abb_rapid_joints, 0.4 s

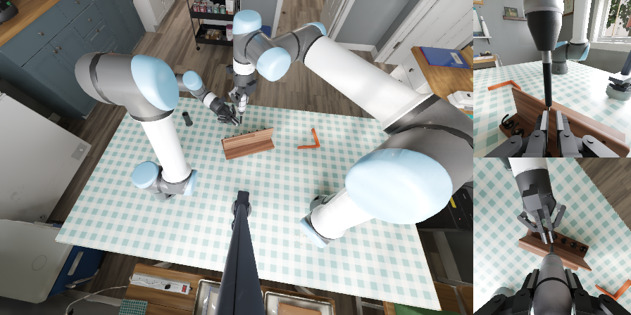R joints 41 11 80 92 90 -6, 408 59 332, 1 1 -100, 74 -68 0, 35. L joints -1 18 112 67 34 22, 422 95 166, -48 -84 -25, -86 50 -2, 10. Camera -100 9 842, 42 6 -91, 15 -99 0
T_ROB_R: MoveAbsJ [41.1,11.1,80.2,92.0,90.3,-6.3], vmax, fine, tool0;
T_ROB_R: g_MoveTo 35.3;
T_ROB_L: MoveAbsJ [-1.3,17.8,112.1,66.7,34.3,21.7], vmax, fine, tool0;
T_ROB_L: g_MoveTo 10.0;

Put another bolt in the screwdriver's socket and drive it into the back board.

T_ROB_R: MoveAbsJ [38.9,10.9,87.3,98.8,90.4,0.7], vmax, fine, tool0;
T_ROB_R: g_MoveTo 26.3;
T_ROB_L: MoveAbsJ [-8.0,14.3,111.3,67.5,43.3,7.7], vmax, fine, tool0;
